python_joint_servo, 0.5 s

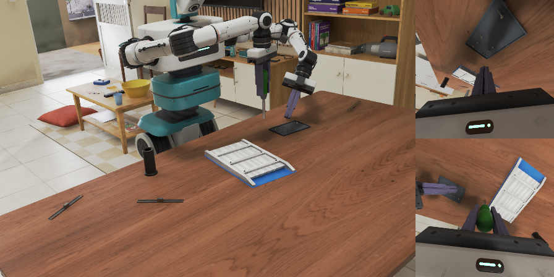R joints 103 0 -87 79 -77 96 -112, 422 70 220, 0 0 -100, 21 -98 0, 35. L joints 71 78 -87 113 115 -50 -27, 413 218 80, 13 -64 -76, 76 56 -33, 2. Torso joints 309. Base. Camera 1553 -1097 722, -73 57 -39, 64 77 -7
right.servo_j([1.802, -0.004, -1.513, 1.377, -1.352, 1.669, -1.955])
right.gripper.move(0.035)
left.servo_j([1.233, 1.356, -1.513, 1.972, 2.002, -0.874, -0.476])
left.gripper.move(0.002)
torso.move(0.309)
base.move(0.000, 0.000, 0.000)

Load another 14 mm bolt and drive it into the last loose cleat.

right.servo_j([1.803, -0.004, -1.513, 1.377, -1.352, 1.670, -1.955])
right.gripper.move(0.000)
left.servo_j([1.156, 1.368, -1.519, 1.955, 2.232, -0.754, -0.105])
left.gripper.move(0.000)
